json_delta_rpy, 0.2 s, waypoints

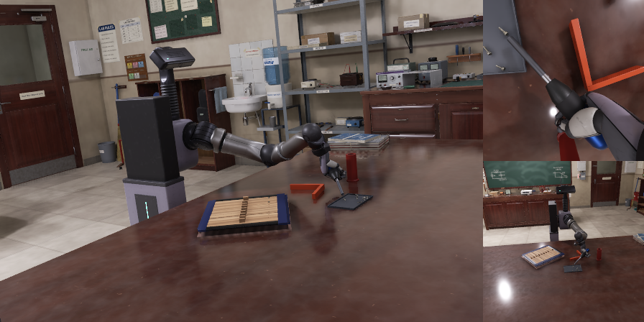R 170 -727 53, 57 -67 -47, -12 50 -86, 0, tips 13 41 102, 18 48 103, 3 36 103, -10 44 101. Base. Camera -1496 -1586 526, 76 61 -20, 60 -79 -11

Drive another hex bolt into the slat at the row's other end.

{"arm": {"position": {"x": -10.9, "y": -12.7, "z": 29.2}, "rotation": {"roll": -1.8, "pitch": -7.8, "yaw": -5.5}, "thumb": {"thumb_x": 1.3, "thumb_y": 7.4, "thumb_z": -3.1}, "index": {"index_x": -0.4, "index_y": -8.3, "index_z": -3.0}, "middle": {"middle_x": 0.2, "middle_y": -0.8, "middle_z": -0.3}}, "base": {"forward": -0.1, "left": 0.0, "turn_left": 0.0}}
